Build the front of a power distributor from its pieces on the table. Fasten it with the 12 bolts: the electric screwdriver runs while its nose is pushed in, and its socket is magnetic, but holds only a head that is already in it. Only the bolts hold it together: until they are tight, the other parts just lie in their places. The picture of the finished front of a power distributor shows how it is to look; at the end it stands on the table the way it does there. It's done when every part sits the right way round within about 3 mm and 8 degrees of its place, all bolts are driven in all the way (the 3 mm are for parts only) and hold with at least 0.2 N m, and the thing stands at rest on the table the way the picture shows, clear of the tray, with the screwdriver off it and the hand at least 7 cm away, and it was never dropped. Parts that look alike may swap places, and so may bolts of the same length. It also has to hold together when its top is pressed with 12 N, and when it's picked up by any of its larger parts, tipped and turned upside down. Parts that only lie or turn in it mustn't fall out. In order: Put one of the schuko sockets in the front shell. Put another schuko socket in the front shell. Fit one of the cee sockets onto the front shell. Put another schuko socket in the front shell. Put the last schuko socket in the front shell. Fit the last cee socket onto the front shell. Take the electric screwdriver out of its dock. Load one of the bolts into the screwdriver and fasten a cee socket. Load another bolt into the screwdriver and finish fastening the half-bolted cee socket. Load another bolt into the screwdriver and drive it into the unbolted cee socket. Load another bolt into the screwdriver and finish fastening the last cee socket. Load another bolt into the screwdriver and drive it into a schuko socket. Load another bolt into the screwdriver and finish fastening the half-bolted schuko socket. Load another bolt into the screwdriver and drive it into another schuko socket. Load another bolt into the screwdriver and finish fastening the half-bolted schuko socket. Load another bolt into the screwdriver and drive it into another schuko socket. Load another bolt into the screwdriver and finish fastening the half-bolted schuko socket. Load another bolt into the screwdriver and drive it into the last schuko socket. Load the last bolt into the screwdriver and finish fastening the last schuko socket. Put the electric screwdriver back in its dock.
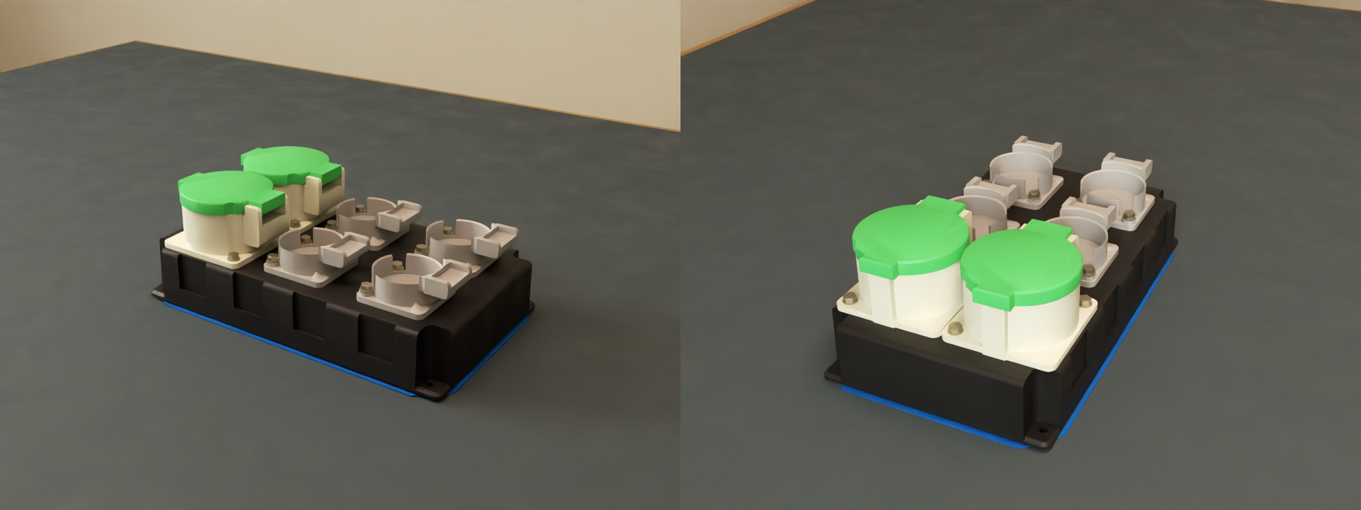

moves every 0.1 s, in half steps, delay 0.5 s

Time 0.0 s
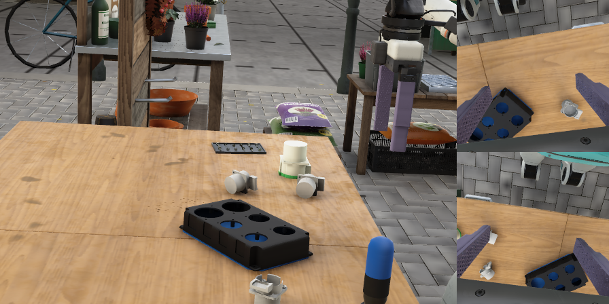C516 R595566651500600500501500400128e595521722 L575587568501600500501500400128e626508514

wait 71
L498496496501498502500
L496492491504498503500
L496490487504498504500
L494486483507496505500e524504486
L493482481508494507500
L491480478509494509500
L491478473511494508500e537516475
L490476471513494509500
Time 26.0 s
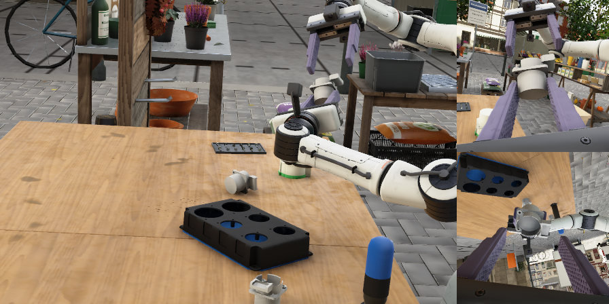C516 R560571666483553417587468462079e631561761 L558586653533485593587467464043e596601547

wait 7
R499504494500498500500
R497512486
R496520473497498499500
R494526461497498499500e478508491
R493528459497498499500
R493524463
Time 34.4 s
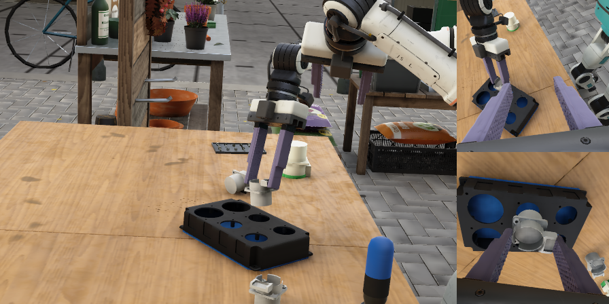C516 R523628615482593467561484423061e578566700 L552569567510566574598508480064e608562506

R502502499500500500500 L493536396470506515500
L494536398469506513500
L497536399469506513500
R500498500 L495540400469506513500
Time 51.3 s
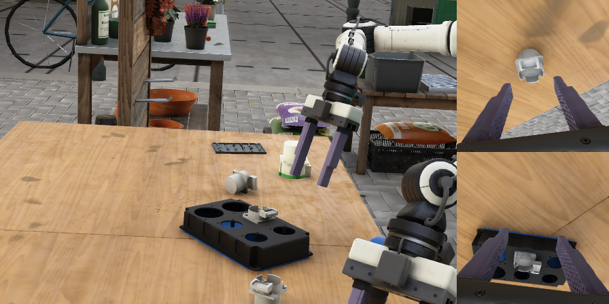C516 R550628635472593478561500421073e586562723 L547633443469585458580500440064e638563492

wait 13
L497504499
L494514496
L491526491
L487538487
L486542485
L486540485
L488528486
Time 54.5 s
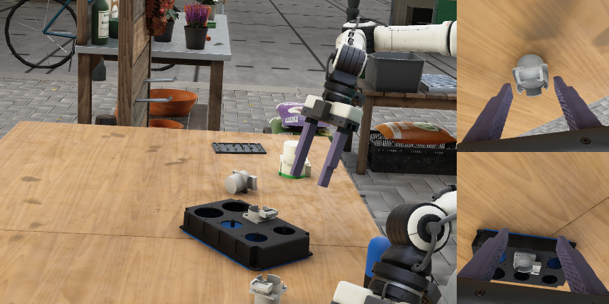C516 R550628635472594478561500421073e586562723 L542645438469585459580500440064e630569496

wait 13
L500496500
L500490500
L498476501
L496462502
L490450507499504498500
L476444514501508497500
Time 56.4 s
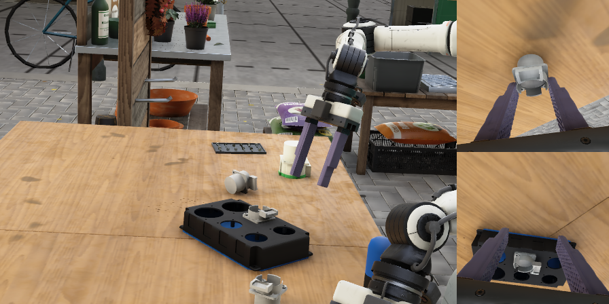C516 R550628635472594478561500421073e586562723 L542645438469585459580500440046e630569496

L460440522504512494500
L445440534505518491500
L437444544505524491500
L436446556505528491500
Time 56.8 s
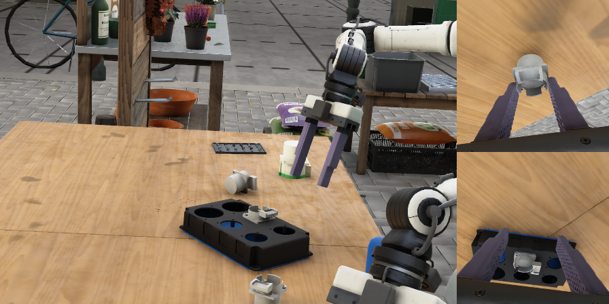C516 R550628635472594478561500421073e586562723 L542639439469585459580500440046e631568495

L441450565506528490500
L444454572506530490500
L445458578507532492500
L448462584507532492500
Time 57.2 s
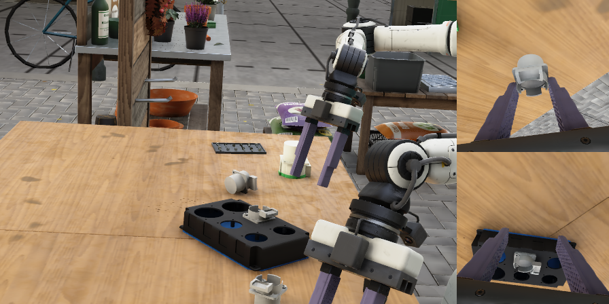C516 R550628635472594478561500421073e586562723 L532626445469588465572498431046e624565497

L451466587505532493500
L455470589506532495500
L460476591508534494500
L465482596507534496500
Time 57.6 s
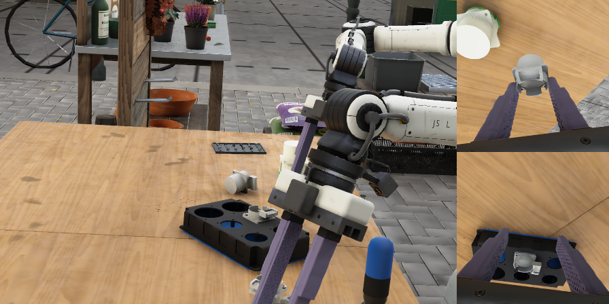C516 R550628635472594478561500421073e586562723 L519615459468592476554497416046e610561505

L468484598507532496500
L473486598507532496500
L472490601508534498500
L476496601509534500500
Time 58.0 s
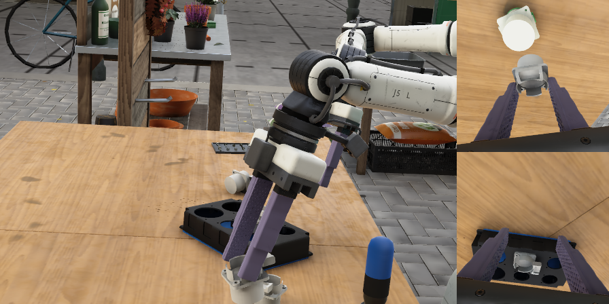C516 R550628635472594478561500421073e586562723 L508608478469594489532500405046e600556514

L481498601509532500500e489504514
L486502603507530501500
L491504603508530503500
L494506601508530503500
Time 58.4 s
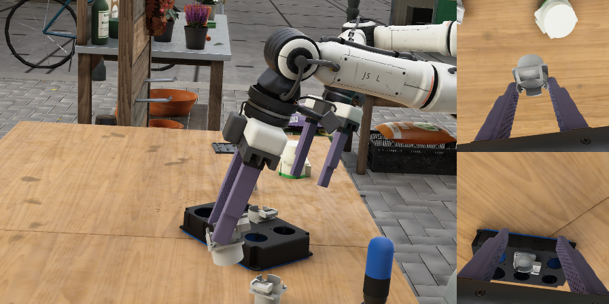C516 R550628635472594478561500421073e586562723 L502605500470595502507504400046e593554521

L498512599508528503500
L499514601509528505500
L501516602509528505500e497522508
L505518605507528505500
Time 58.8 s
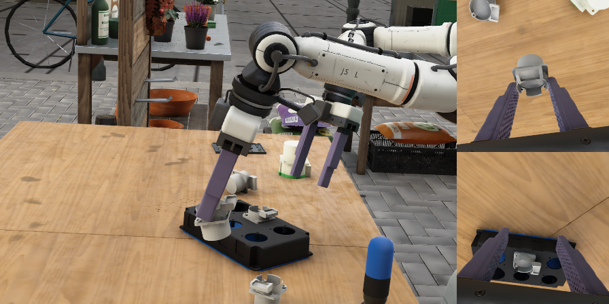C516 R550628635472594478561500421073e586562723 L497605522471595514483509402046e590555526

L508520606507526505500
L509524605508526507500
L510526602508526507500
L511528599508524507500
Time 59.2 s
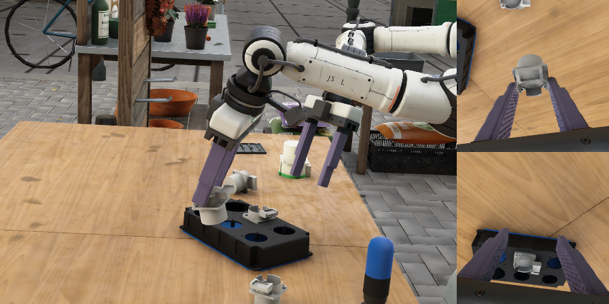C516 R550628635472594478561500421073e586562723 L497608544473593525462514409046e589560528

L513530598508522507500e498524519
L519534598507522505500
L525536595505520506500
L526540590506518508500
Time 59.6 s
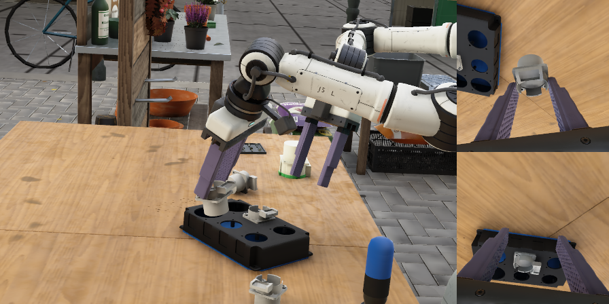C516 R550628635472594478561500421073e586562723 L498613567475590535444516419046e589566530

L523540578505516506500
L519540560504512504500
L514532542504508503500
L508524521
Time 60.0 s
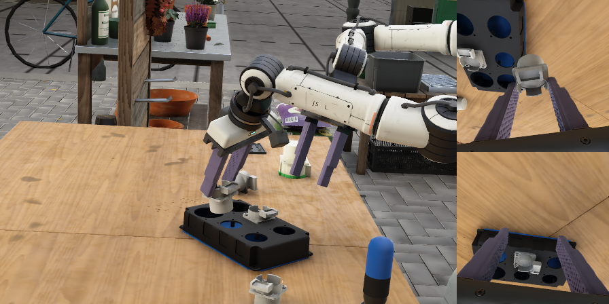C516 R550628635472594478561500421073e586562723 L502620589477587544430517430046e588572534

L502512508
hold
hold
hold
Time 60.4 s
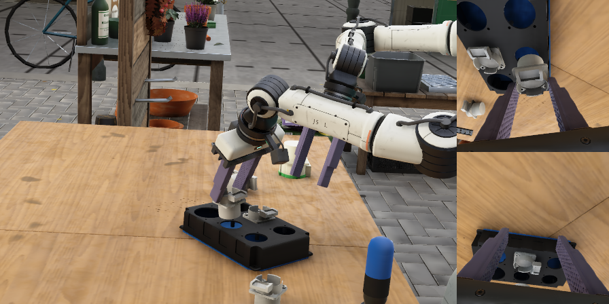C516 R550628635472594478561500421073e586562723 L506629605478584549423516439046e589580538

hold
hold
hold
hold
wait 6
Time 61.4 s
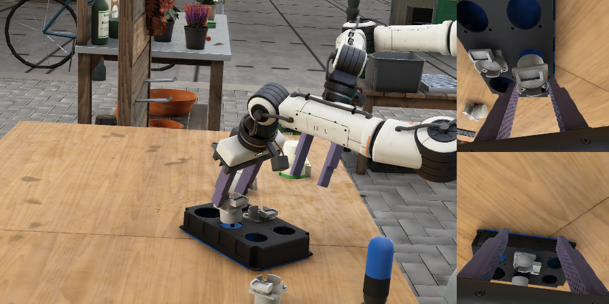C516 R550628635472594478561500421073e586562723 L507631606478584550422516439046e589582539

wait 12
L502504499500502500500
L504508500502502499500
L504510500
L502510499
L500508500
L498506501
L497504499
L496502497
L496502497
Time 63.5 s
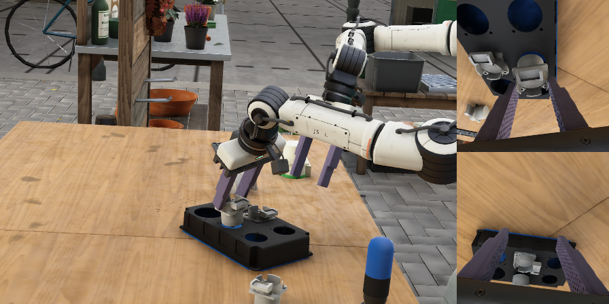C516 R550628635472594478561500421073e586562723 L508633606479584550422517440046e590582539

L496502497
L496502497497500504500
L497502499495500507500
L498504501492500511500
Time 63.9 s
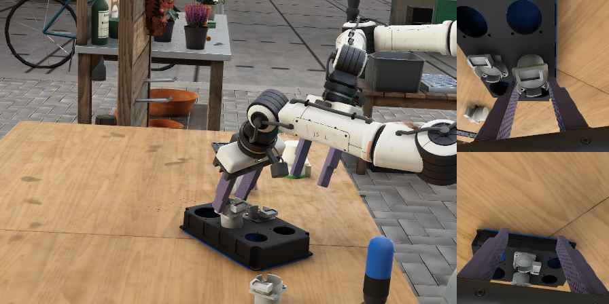C516 R550628635472594478561500421073e586562723 L507634606479584550422517440046e590583540

L501506502491500513500e506502481
L501508502491500513500
L501508502492500511500
L502508504495500509500
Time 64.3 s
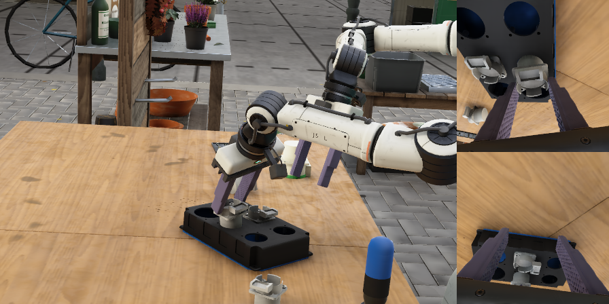C516 R550628635472594478561500421073e586562723 L507634606479584550421516440046e590583540

L501510502498500505500
L501510502
L501510502
L501510502
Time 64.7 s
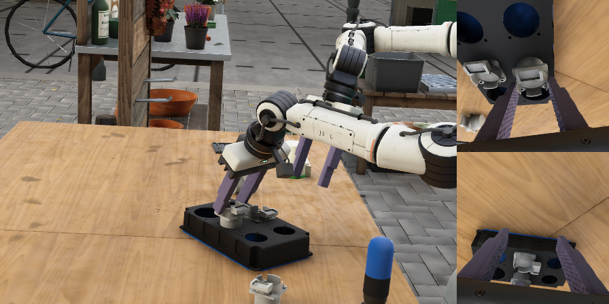C516 R550628635472594478561500421073e586562723 L508635606473585545420506440046e591583537

L498508501
L498508501
L500508500
L501510502
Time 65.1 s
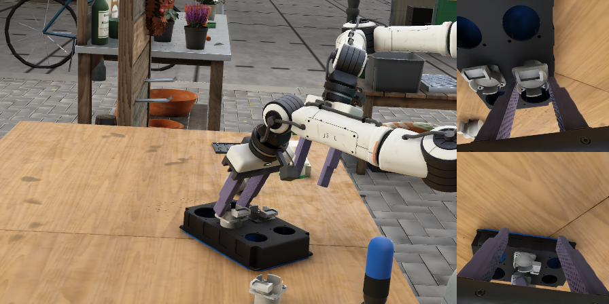C516 R550628635472594478561500421073e586562723 L508637607469585542420501440046e592584536

L500510500
L500508500
hold
hold
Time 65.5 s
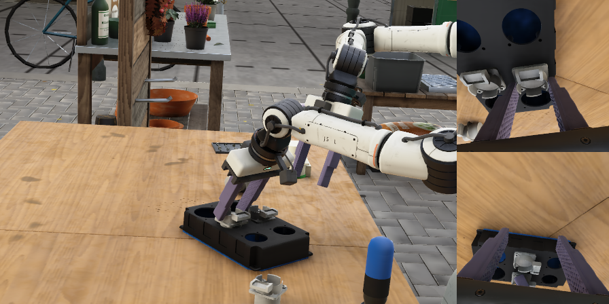C516 R550628635472594478561500421073e586562723 L508639607470585542420502440046e592585536

hold
hold
hold
hold
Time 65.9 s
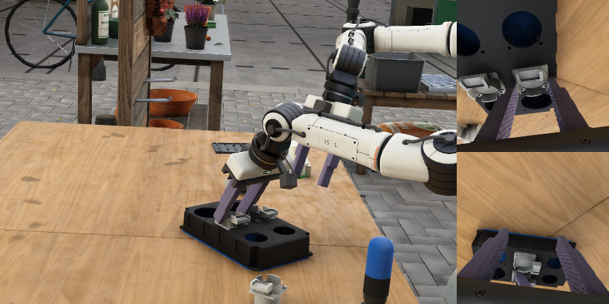C516 R550628635472594478561500421073e586562723 L508641607469585542420501440046e592586536

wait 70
L500504500500500500514
L500504500500500500512
hold
hold
hold
L500500500
L499498498
L503492496
L505482491
L511470486
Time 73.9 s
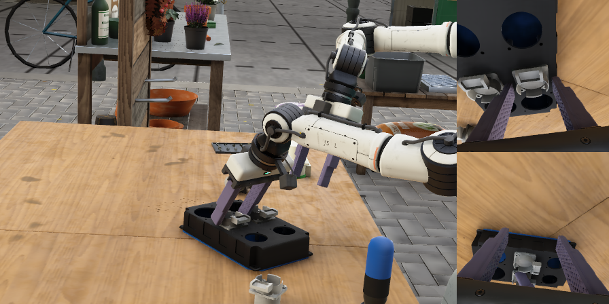C516 R550628635472594478561500421073e586562723 L508641607469585542420501440058e592586537

L513460482
L513458482
L513464482
L509474487
L505484493
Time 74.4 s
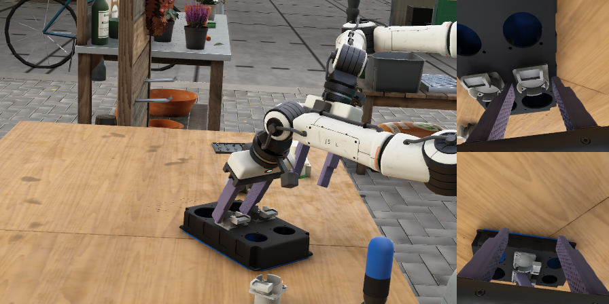C516 R550628635472594478561500421073e586562723 L509639606469585542420501440058e593586535

hold
hold
L500500500
hold
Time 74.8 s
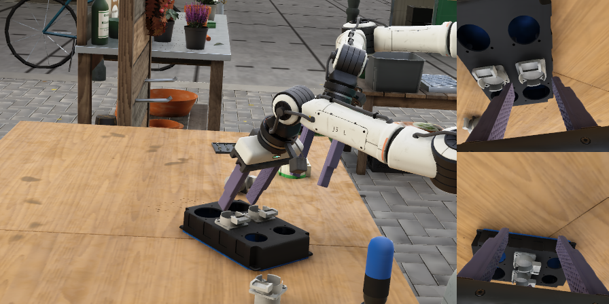C516 R550628635472594478561500421073e586562723 L512631602469585542420501440058e594583530

hold
hold
L500500500
R500490500e500484500 L500490500e500486496
R500474500e500468500 L500474500e500470496
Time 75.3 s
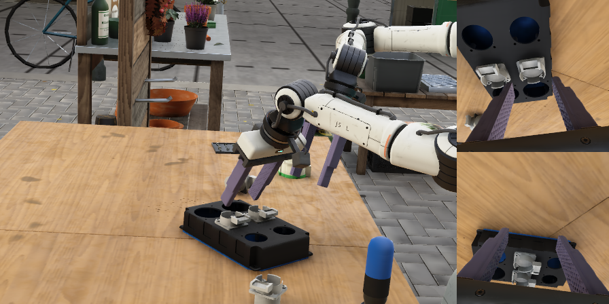C516 R550628635472594478561500421073e586562723 L512629601469585542420501440058e594582529

R500458500e500456500 L500458500e502458499
R500452500e500452500 L500454500e500452500
R500456500e500456500 L500456500e501454502
R500468500 L500468500e503466501
R500484500 L501484502
hold
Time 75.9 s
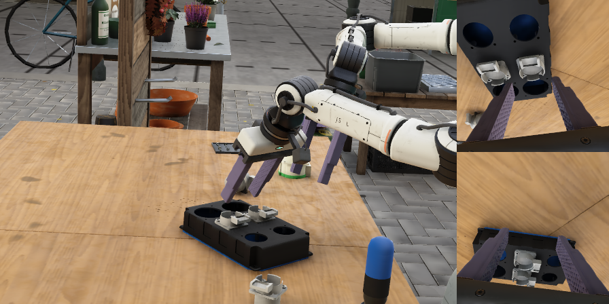C516 R550626635472594478561500421073e586559723 L512626601469585542420501440058e594579529

hold
hold
hold
hold
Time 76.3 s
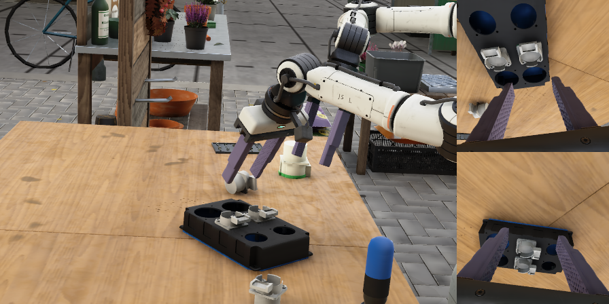C516 R550616635472594478561500421073e586549723 L512617601469585542420501440058e594570529

hold
B501500502
R499500494500498500500 L502500490500498500500 B509500512
R499500476500494500500 L505500469500494500500 B522501529
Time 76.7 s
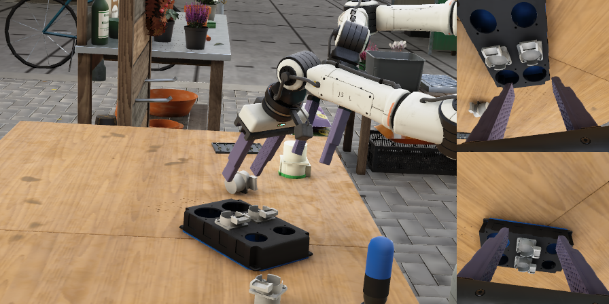C516 R550616635472594478561500421073e586549723 L512616601469585542420501440058e594569529

R496502455500490500500 L507504443500490500500 B535501546
R498504445502488499500 L513506431502488499500 B544502557
R503500456502488499500 L517502445502490499500 B546502560
R505498475 L514500469500494500500 B542502555
R503498496 L504498498500500500500 B533502544
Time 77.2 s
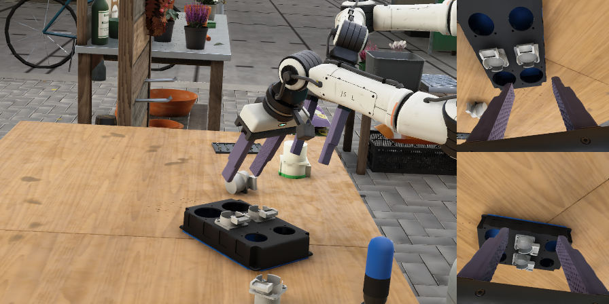C516 R548615631473593477564500423073e583549722 L512616596467585541423501437058e595569527

R497498521498506501500 L490498525500506500500 B520501527
R492498542498512501500 L476498550500510500500
R490498552498512501500 L471496563497512499500
R491498545500510500500 L477496556498510501500
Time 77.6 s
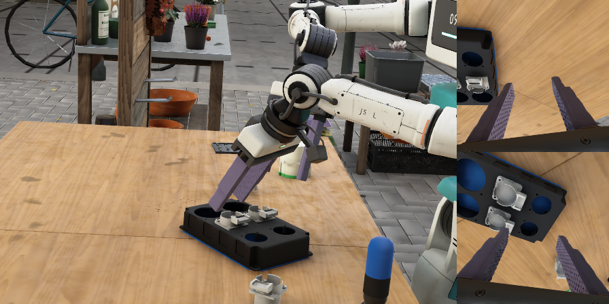C516 R532616599480594472581500442073e550550697 L505617556458585532440501420058e602569508

R495502525500506500500 L486500529500506500500
L493502508
hold
R499500503 L501500502
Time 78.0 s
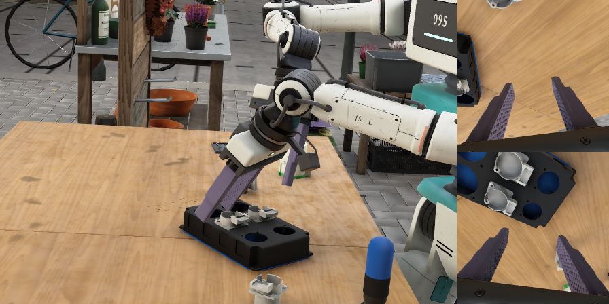C516 R525616595480594471582500443073e534550689 L499617552458585532442502419058e600570504

hold
hold
hold
hold
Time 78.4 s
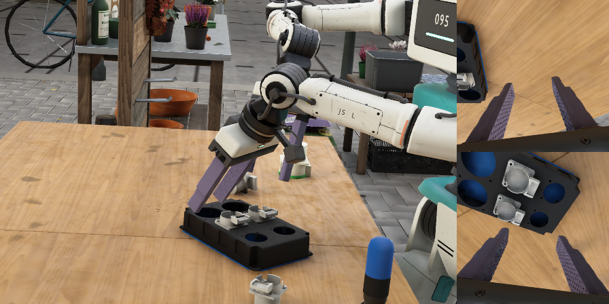C516 R525616600479593471580500440073e536550695 L497616558459585533438501421058e594570510

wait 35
R500498500
R503488501498498496500 L503500492496502500500
R504474503496494493500 L505498482492504497500
R507450505494490487500 L510496466485508496500
R512426507491486482527 L514496451478514495521
R515412508491482478500 L517496440472518494500
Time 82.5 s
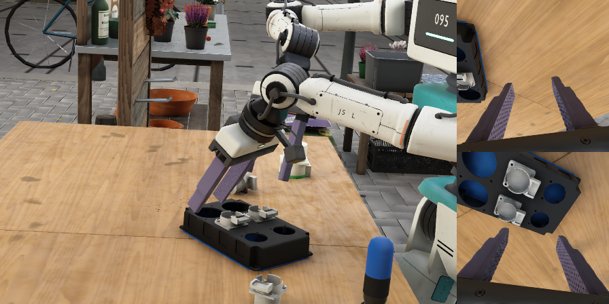C516 R524616600479594472580500440073e536550695 L497616558459585533439501421058e594570509

R518408509489480474500 L521500434470518493500
R521410510487480473500 L521502429470518493500
R521412512487480473500 L521504429471520490500
R520414513487480473500e502484508 L519506430470520488500
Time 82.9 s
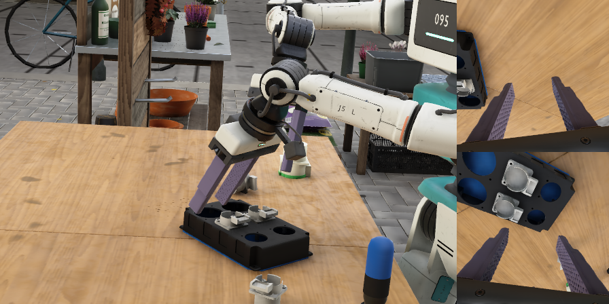C516 R525610601485594468582494443073e537548698 L498616554461588529436497423058e594568509

R517420512485480474500 L519506430470520488500
R517428512486480476500 L521508429471520487500
R516438510487482478500 L522510431473520486500
R512456507489488483500 L522514431472520485500
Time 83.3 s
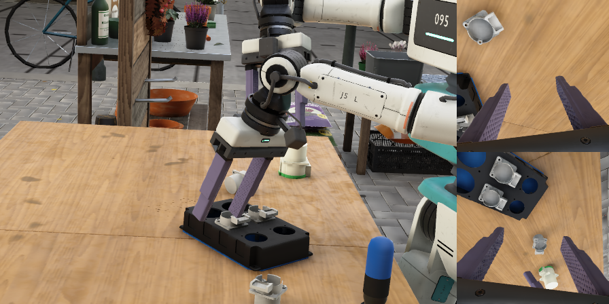C516 R529590603507591460586474457098e538544703 L502616540469594514426485435079e594563507

R507474505494492487500 L522514431474520484500
R504488503 L522516431473520482500
R502496499 L523518429475518481500
L522518431477520480500
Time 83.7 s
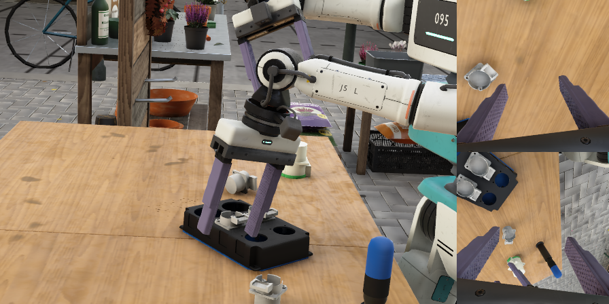C516 R533573606530583453585454474100e538541704 L506617525478598497415479451079e594559506

L520520432477520480500e491492504
L518522437477518480500
L515520441480516483500
L512514456487512487500
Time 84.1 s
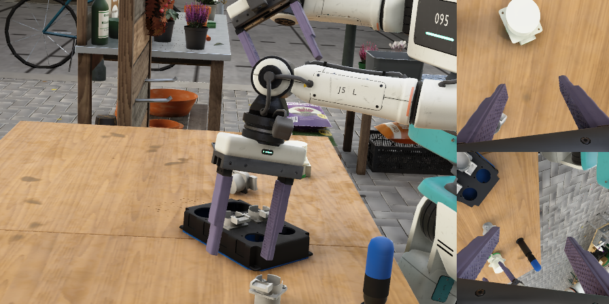C516 R535566607541577451582445483100e538542703 L511620510488597480406482469079e593557506

L508510471491508491500
L503504487
L501502497497500499500
hold
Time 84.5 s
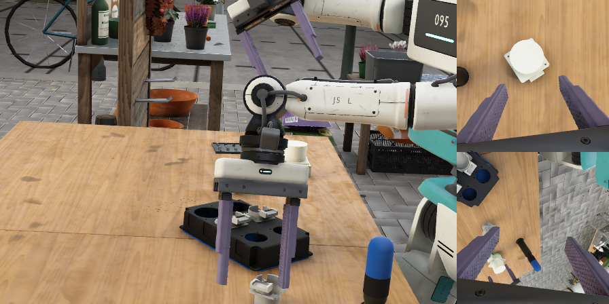C516 R535566607541577451582445482100e538542703 L516625495499594465401493485079e591556507

hold
hold
hold
hold
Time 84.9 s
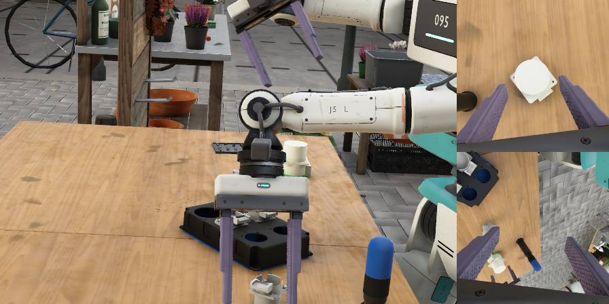C516 R535566607541577451582445482100e538542703 L517627488503591458400500492079e590557508

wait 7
L499502498
L500510496
L503522492
L502538486
L501546479
L501544479
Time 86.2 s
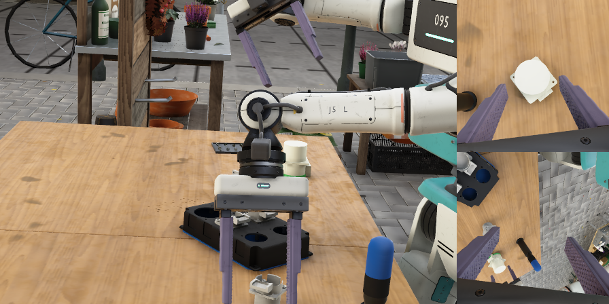C516 R535566607541577451582445482100e538542703 L517627488503590457400500492079e590557508

L503536483
L502524490
L499512494
L499506498
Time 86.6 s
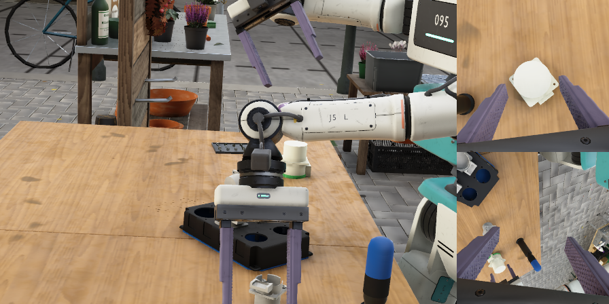C516 R535566607541577451582445482100e538542703 L518632486503590457400500492079e590559509

hold
hold
L500500500502500499460
L500500500502500499460
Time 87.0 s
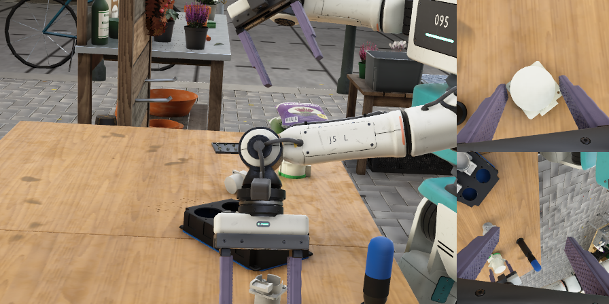C516 R535566607541577451582445482100e538542703 L518640483504590457400500492079e590562510

L500498500500500500460
hold
L500500500
L500500500500500500490
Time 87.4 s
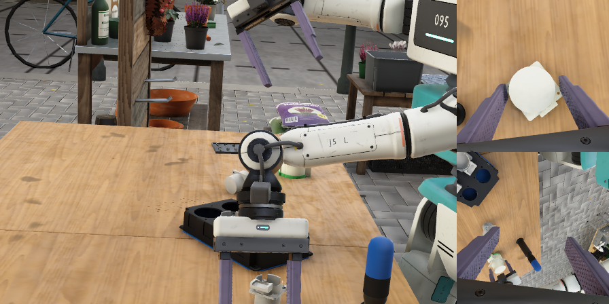C516 R535566607541577451582445482100e538542703 L518641482503590457400500492079e590562511

L500500500500500500490
L500500500500500500490
hold
hold
